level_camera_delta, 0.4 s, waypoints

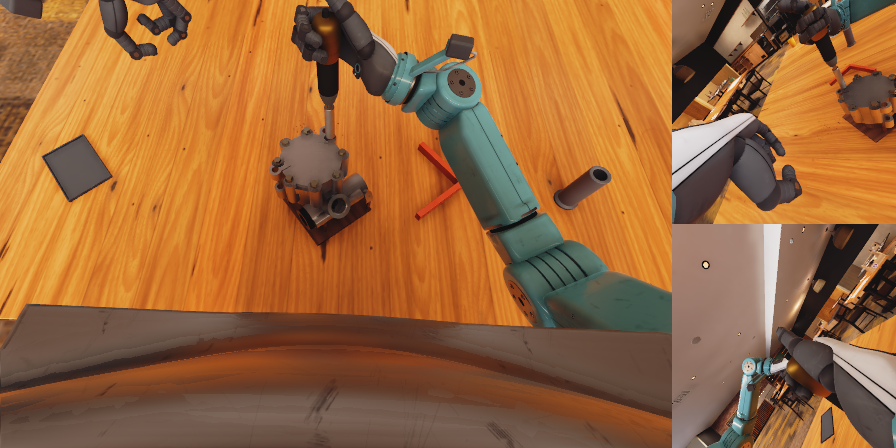R -56 252 336, -84 -27 -46, -45 -11 89, 0, tips 68 94 79, 21 41 84, 5 34 75. L -257 335 432, 0 100 1, -78 0 -62, 8, tips 18 -30 107, 18 -64 108, 7 -43 74. Base. Head 3 66. Camera 594, 0 92 40, 100 0 0

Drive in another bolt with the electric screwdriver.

R500508501499500500500t497502501i500500493m500503493 L500500501500500500501t500500499i500500500m500500500 B500500500
